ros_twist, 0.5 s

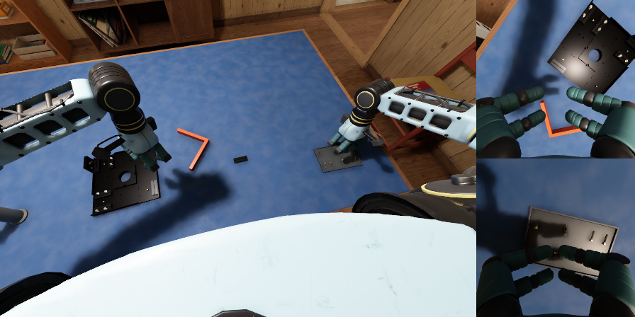R 342 -453 786, -21 -4 -98, -21 98 0, 6, tips 19 -11 109, 19 11 109, -19 11 109, -19 -11 109. L 377 173 909, -14 15 -98, 76 65 0, 26, tips 19 21 109, 19 -21 109, -19 -21 109, -19 21 109. Base. Camera 113 -15 1360, 43 -10 -90, -22 -97 0

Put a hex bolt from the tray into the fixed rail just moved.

right_twist: {linear: {x: -0.010, y: -0.001, z: -0.041}, angular: {x: 0.00, y: 0.00, z: -0.01}}
right_gripper: {position: 0.006}
right_thumb: {thumb_x: 0.000, thumb_y: 0.000, thumb_z: 0.000}
right_index: {index_x: 0.000, index_y: 0.000, index_z: 0.000}
right_middle: {middle_x: 0.000, middle_y: 0.000, middle_z: 0.000}
right_ring: {ring_x: 0.000, ring_y: 0.000, ring_z: 0.000}
left_twist: {linear: {x: 0.000, y: 0.000, z: 0.000}, angular: {x: 0.00, y: 0.00, z: 0.00}}
left_gripper: {position: 0.026}
left_thumb: {thumb_x: 0.000, thumb_y: 0.000, thumb_z: 0.000}
left_index: {index_x: 0.000, index_y: 0.000, index_z: 0.000}
left_middle: {middle_x: 0.000, middle_y: 0.000, middle_z: 0.000}
left_ring: {ring_x: 0.000, ring_y: 0.000, ring_z: 0.000}
cmd_vel: {linear: {x: 0.000, y: 0.000}, angular: {z: 0.000}}
